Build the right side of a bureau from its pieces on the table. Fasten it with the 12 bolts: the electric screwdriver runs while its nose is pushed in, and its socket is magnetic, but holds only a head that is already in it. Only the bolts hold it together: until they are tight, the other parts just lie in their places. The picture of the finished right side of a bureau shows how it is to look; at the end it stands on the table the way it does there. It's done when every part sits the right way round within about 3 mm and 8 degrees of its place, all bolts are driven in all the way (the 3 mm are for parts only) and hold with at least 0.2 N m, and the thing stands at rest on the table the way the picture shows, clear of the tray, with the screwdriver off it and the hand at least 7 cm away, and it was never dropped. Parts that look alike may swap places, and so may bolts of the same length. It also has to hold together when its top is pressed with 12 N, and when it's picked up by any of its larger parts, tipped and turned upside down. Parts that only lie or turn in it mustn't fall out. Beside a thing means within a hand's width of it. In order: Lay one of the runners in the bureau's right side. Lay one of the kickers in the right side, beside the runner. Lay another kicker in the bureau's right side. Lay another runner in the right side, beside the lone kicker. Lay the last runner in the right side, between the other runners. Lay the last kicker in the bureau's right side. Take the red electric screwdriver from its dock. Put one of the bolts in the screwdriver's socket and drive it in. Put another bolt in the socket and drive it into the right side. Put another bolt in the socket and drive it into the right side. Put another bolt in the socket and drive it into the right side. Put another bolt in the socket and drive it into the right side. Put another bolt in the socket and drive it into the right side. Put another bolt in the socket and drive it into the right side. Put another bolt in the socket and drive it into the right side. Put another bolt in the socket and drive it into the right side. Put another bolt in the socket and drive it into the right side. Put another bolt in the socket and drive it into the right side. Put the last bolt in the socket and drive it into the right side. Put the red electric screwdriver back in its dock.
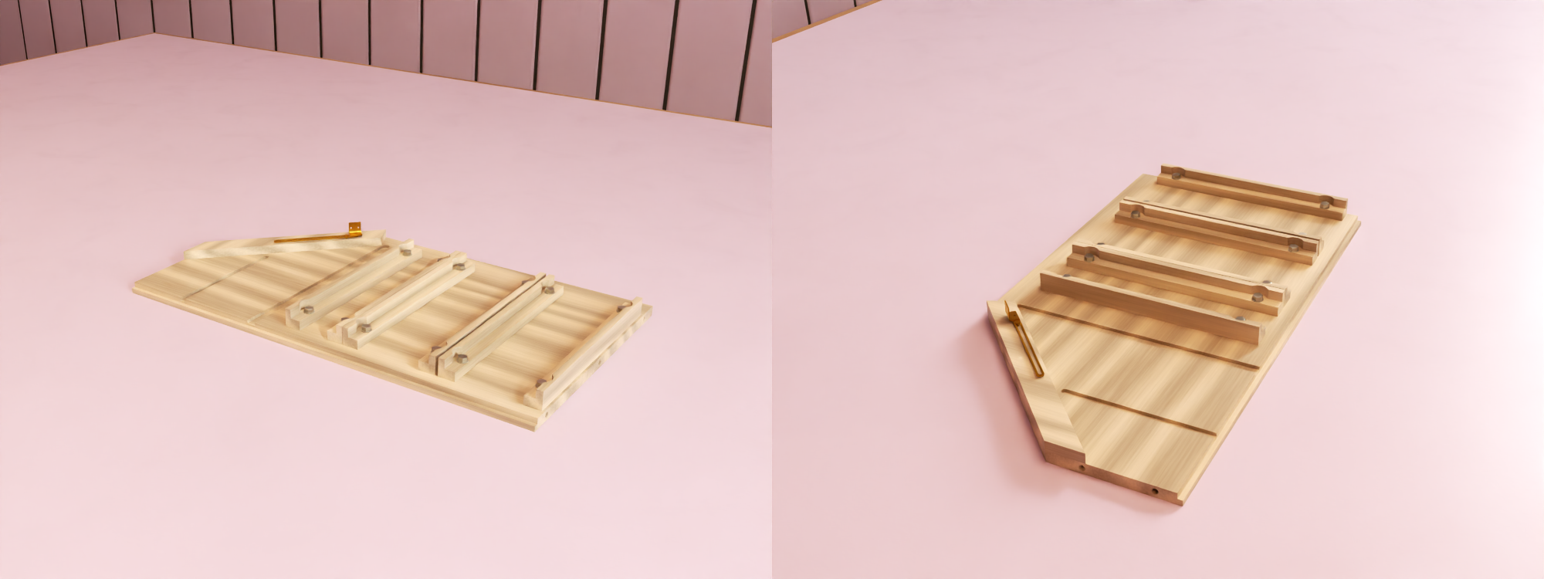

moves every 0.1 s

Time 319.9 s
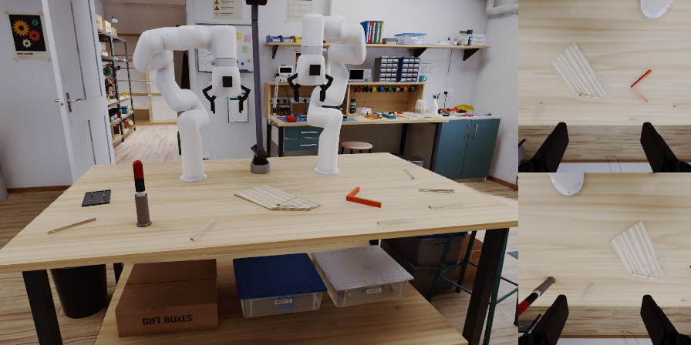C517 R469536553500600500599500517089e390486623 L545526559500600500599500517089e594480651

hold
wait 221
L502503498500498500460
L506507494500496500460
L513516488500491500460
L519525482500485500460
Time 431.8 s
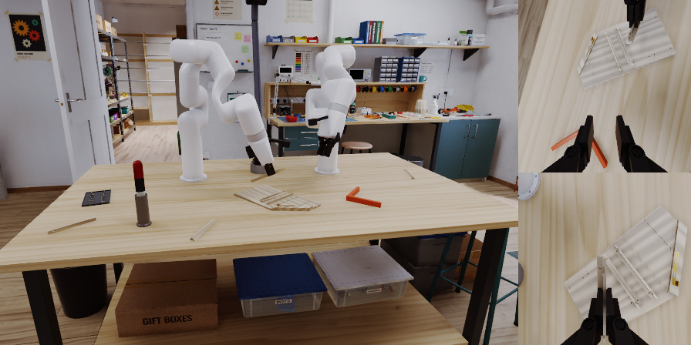C517 R509593556531591526516522404003e432480608 L564576562470592476455509589030e585486677

R490515522480472509500 L542509507512468505500e481501500
R490515522481472510500 L542509507512468505500
R491517521484473511500 L541509507512468505500
R491518519486475511500 L541509508511468504500
R492520513491481509500 L541507507511468503500
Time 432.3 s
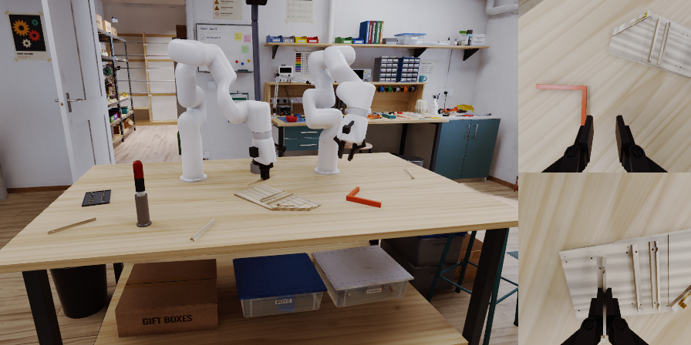C517 R504601566506600505559500420003e429479611 L586580566474594479413487548030e577485675

R495520509494487506500 L542506507511467504500
R497517503 L542506505510468504500
R500513502 L542508506510467503500
R500507500500500500500 L540510510510467503500
L539511514510467503500
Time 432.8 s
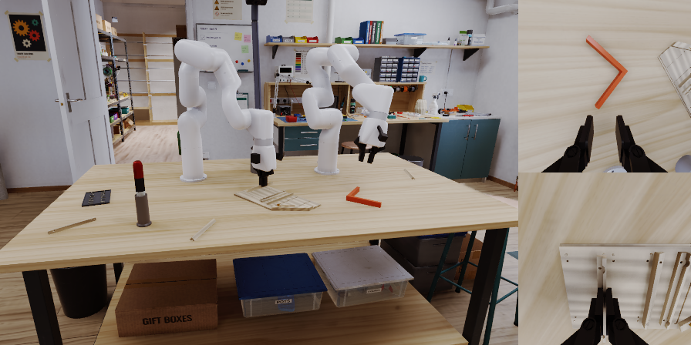C517 R502609569500600500569500427003e435480610 L608584570479596483404476487030e573482665

L535510520509467502500
L534509526509466502500
L532509529508467502500
L532509529508467502500
L531509528508467501500
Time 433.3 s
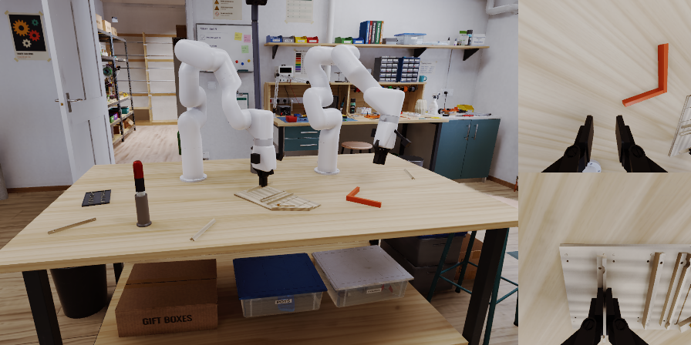C517 R502609569500600500569500427003e435480610 L626589582483598486431478431030e571481660

L532508528508466501500
L532509529508466501500
L532509528507467500500
L531509528507467500500
L532509528506466500500
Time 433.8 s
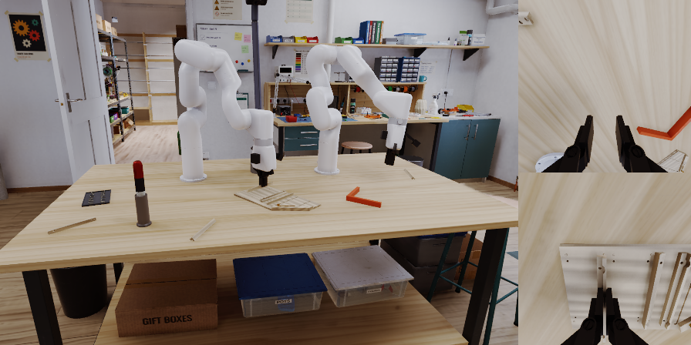C517 R502609569500600500569500427003e435480610 L643594597488599491486489402030e573480653

L532510528506466500500
L532510529506466499500
L532510528505466499500
L532509528505466499500
L531509529505466499500
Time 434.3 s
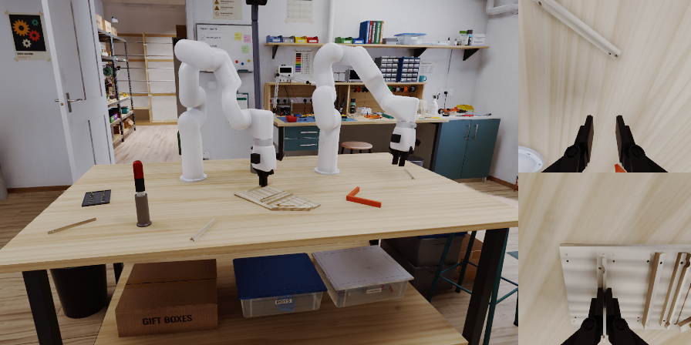C517 R502609569500600500569500427003e435480610 L660599612493600494547498412030e582479646

L532508528505466498500
L531509528504467498500
L532508528504467498500
L531508528503467498500
L528508525502470498500
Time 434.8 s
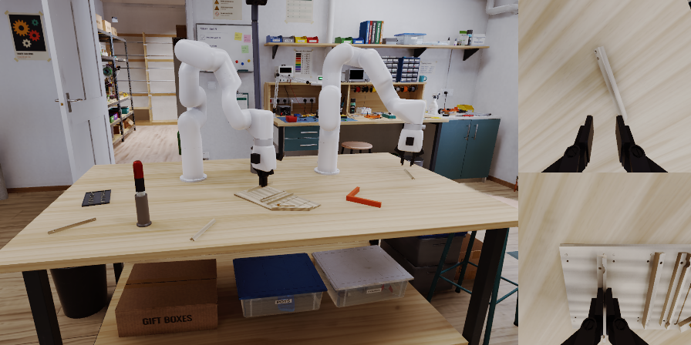C517 R502609569500600500569500427003e435480610 L677604627498600499590502457030e596480643

L520506519502477498500
L514503512502485498500
L507501505501493499500
hold
hold
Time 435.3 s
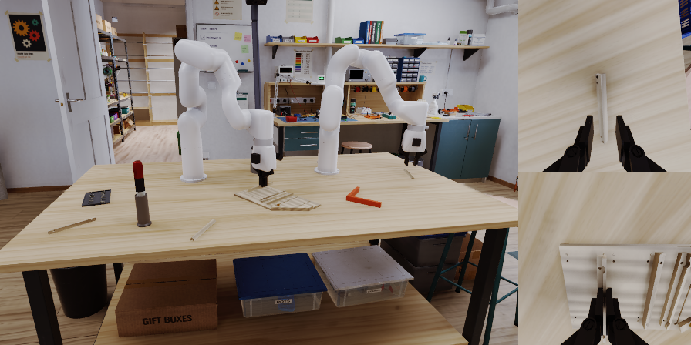C517 R502609569500600500569500427003e435480610 L684606633499600500598501480030e601481642

L499500500
hold
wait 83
L500501501500500500492
R500501500 L500503505500499500500
R500503499499500499500 L500507510
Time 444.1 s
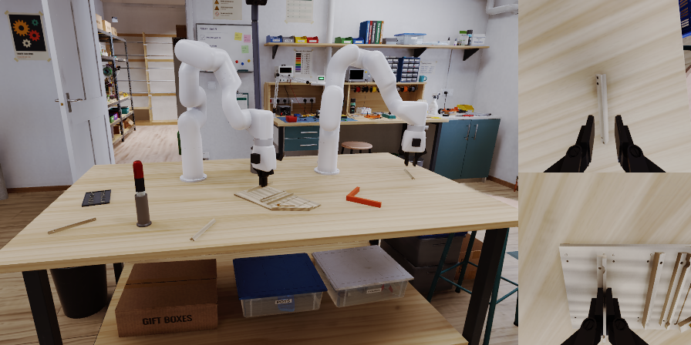C517 R502609569500600500569500427003e435480610 L683606634500600500598500480023e601481643

R500505500499500498500 L501511517500498501500
R500507500499500498500 L502513519500497502500
R501507500 L502515518
R501506500499501499500 L501515512500499501500
R500505500 L500514507
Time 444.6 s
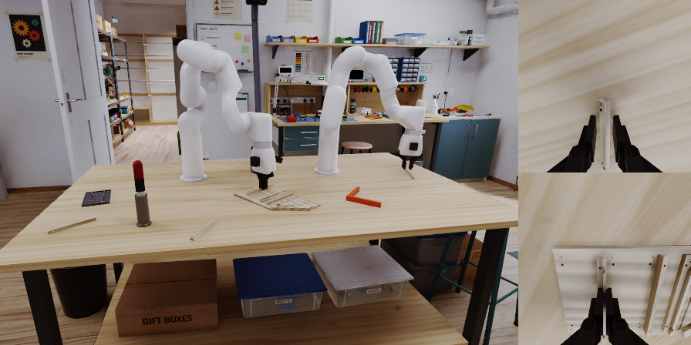C517 R503612569502600498568497427003e437481610 L684613642497600500599503484022e608483642

R500504500 L501511503
R500502500 L500508500
R500501500500500500514 L500506500
R500501500500500500505
hold
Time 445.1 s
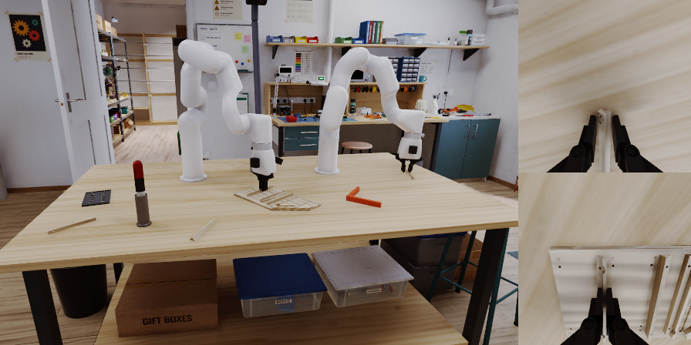C517 R503613569503600498568497427008e439481610 L684617643497600500599503484022e611484642

L500501500
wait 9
L500501500500500500496
hold
hold
L500501500500500500506
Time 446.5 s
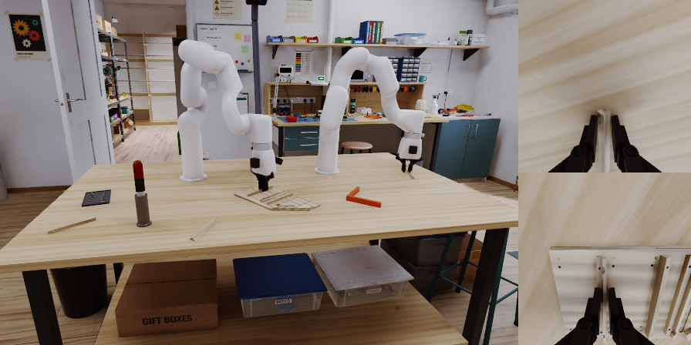C517 R503613569503600498568497427011e439481610 L685617643497600500599503484018e611484642

hold
hold
L499501500500500500496
hold
hold
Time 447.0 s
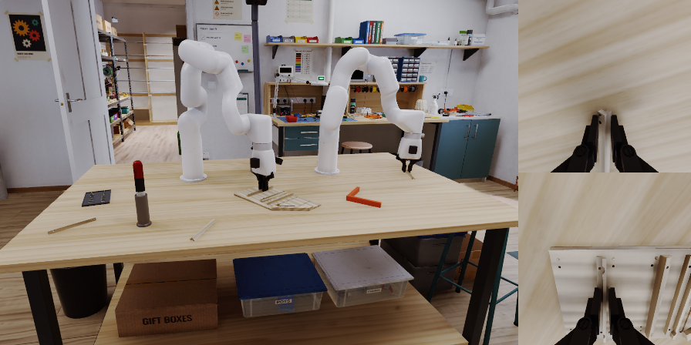C517 R503613569503600498568497427011e439481610 L684617643498600500599502484016e611484642

hold
L499501500500500500497
hold
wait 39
R500499501 L500499500
R500496501 L500495500
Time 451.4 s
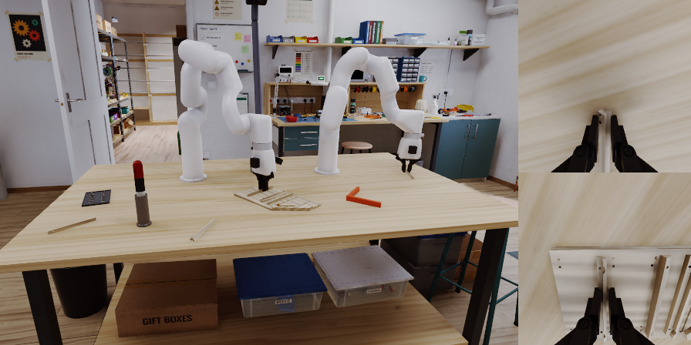C517 R503613569503600498568497427011e438481610 L684617643497600500599503484016e611484642

R500491500 L499487499500500501500
R500485499 L496479496500502501500
R500479498500502499507 L488477490499507503500
R499476498501508498500 L477480482497512506500
R498479498502515497500 L468484475496515508500
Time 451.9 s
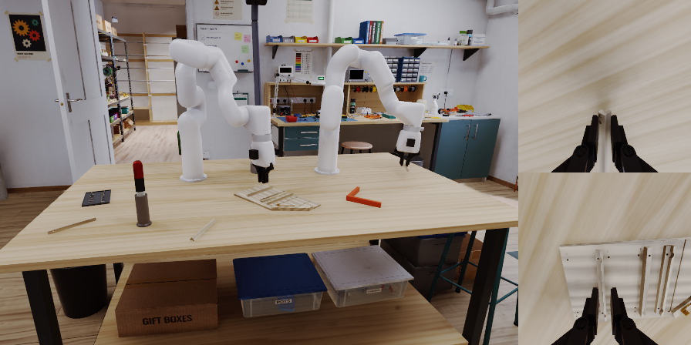C517 R502604568505600498562495422019e430479611 L677607638491600498596508472016e601481643

R499484496503523496500 L461486471495518508500
R500489494505529495500 L458487469493520509500
R500490493506532494500 L457489469492521510500
R500491493506533494500e489500498 L457489468492521510500
R499492492507533495500 L457489469491520509500e478499501
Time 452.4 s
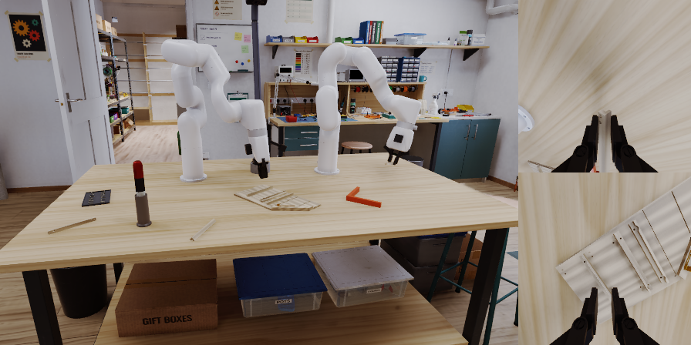C517 R502598565515599502512500401018e422479612 L655600622475596493577516439016e587479646

R500492492508533495500 L456488468490520508500
R500492492509533495500 L455490469489519509500
R500492493509532495500 L456490468488519509500
R499492493510532496500 L456492467488519508500
R498492494511531496500 L457493467487519507500
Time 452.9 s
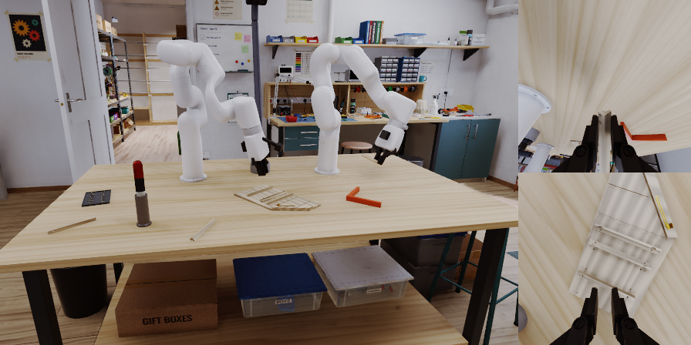C517 R502594561525597507455518413018e418479612 L631595605458590487549510413016e577479648

R499491493512532496500 L455494467486519508500
R499491493512532496500 L455494467485518508500
R500492492513531497500 L455494468485517507500
R499492492514531498500 L457493469485516506500
R499491493515531498500 L457493469484516506500
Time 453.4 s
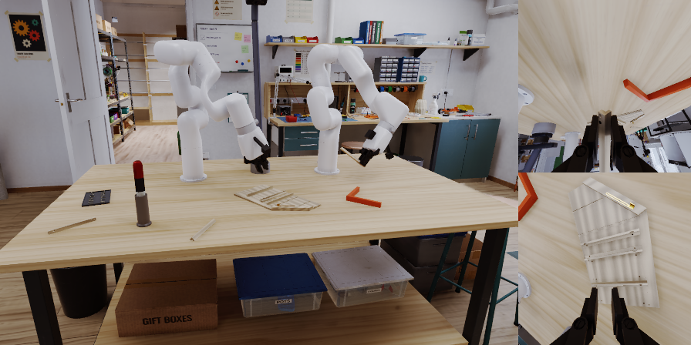C517 R502589557536593511417538459018e416479613 L607592589442579481518490402016e574480652

R499491494515530498500 L459493469483516506500
R499492493515530498500 L457493469482515506500
R500492492516530498500e495501499 L454493468482515506500
R500492493517529498500 L454493468481514506500
R499492494518528499500 L455493467481513506500
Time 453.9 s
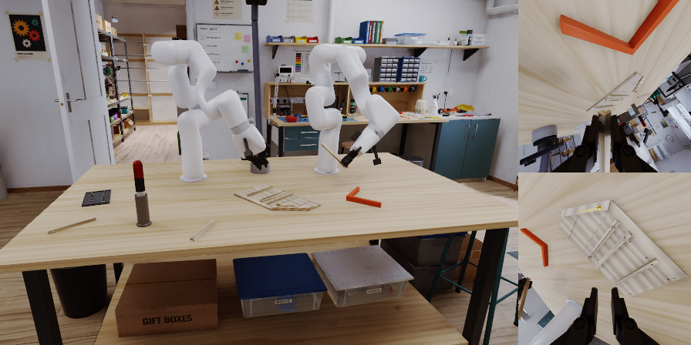C517 R501585554547587515412544520018e414479613 L584588573429566476493460409016e576479652

R498492493518528499500 L457493467481512505500
R498492492519529499500 L456492466480512505500
R499492493520528499500 L457493467479511505500
R500492493521526500500 L458493468479510504500
R500491492522526500500 L457491468479510504500
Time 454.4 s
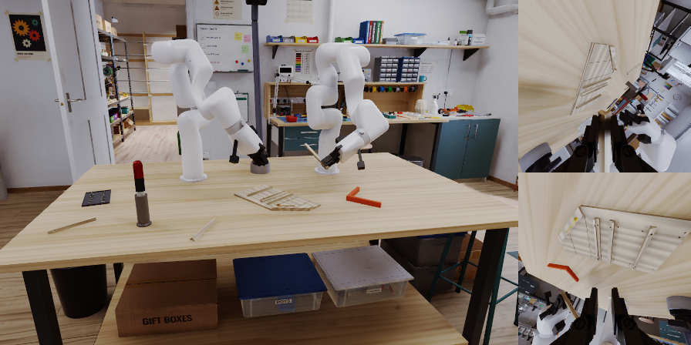C517 R501580550556580519437526573018e414479613 L561584556418550472480430432016e582479644

R499491492522526500500 L457490467478509504500
R499492492522526501500 L458493467478508504500
R499492492523525501500 L458494468478507504500
R499492493524524501500 L457494468477507504500
R499492492524524501500 L457493469478506504500
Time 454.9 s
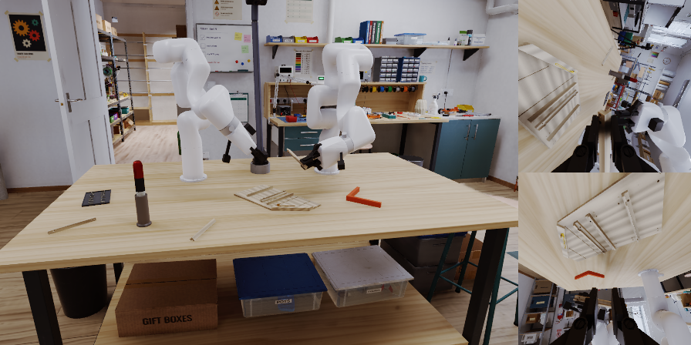C517 R500576545566572523479488597018e416479613 L538580539410532469478408468016e586480630

R500492493524523502500 L460493470479505503500
R499492493525522502500 L467493474482503502500
R499491493525522502500 L476494481487502502500e505507481
R498492493526522502500 L485497487492500502500
R500491493527521502500
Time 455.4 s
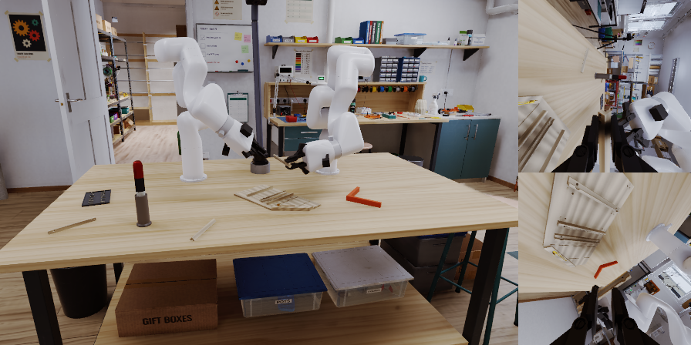C517 R500572542573563526518445582018e418479611 L524577530408520468481402493016e588484618

R499492493528520502500 L499500498499500500500
R499491493528520502500 L501500499
R499492493527519503500
R500493494527517503500
R502495496525515503500
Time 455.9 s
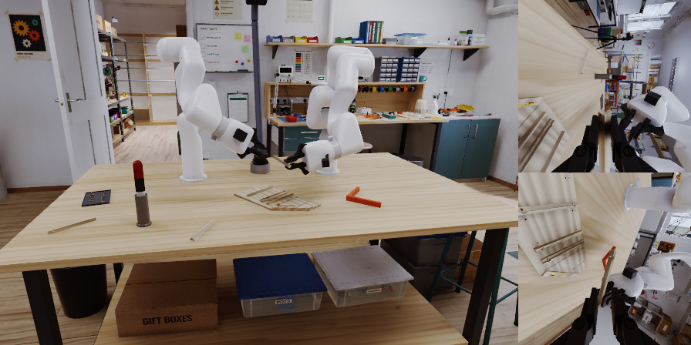C517 R499568538580553528544417534018e421479608 L524577529408520468481402493016e588484618

R508500499519511502500
R515506503512507501500
R521511506506503500500
R521511507
R517510506
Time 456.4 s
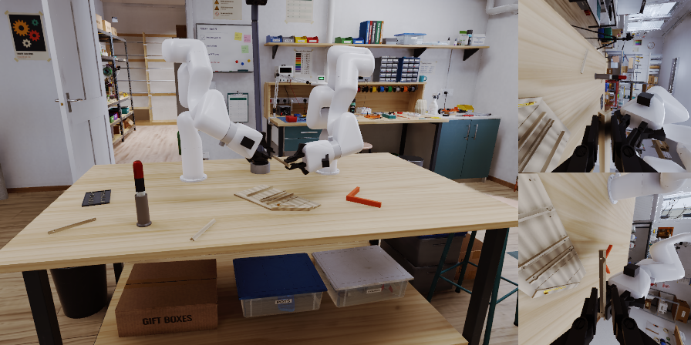C517 R508571540582550530547413516018e427480605 L524577529408520468481402493016e588484618

R510506503
R504503501
hold
hold
hold
hold
R500500500
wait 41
R502501500
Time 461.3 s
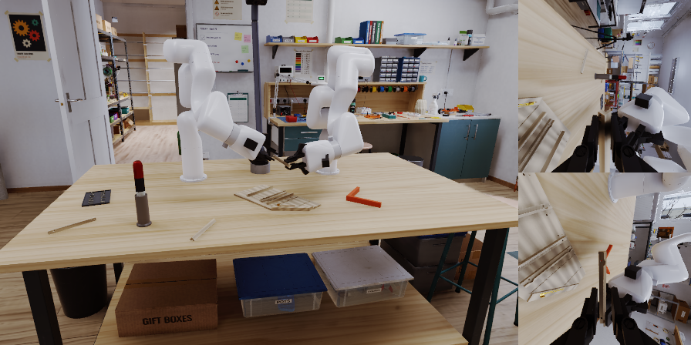C517 R510572541582550529547413517018e429480604 L524577529408520468481402493016e588484618

R504502501500500501500
R507503503
R508504503500501501500
R509506504
R508505504
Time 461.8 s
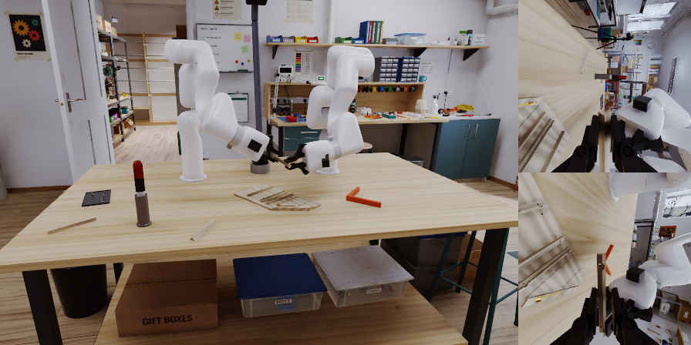C517 R514575542581551529548414516018e430480604 L524577529408520468481402493016e588484618

R505504503
R502502501
hold
R501500500
R501500500499500500482
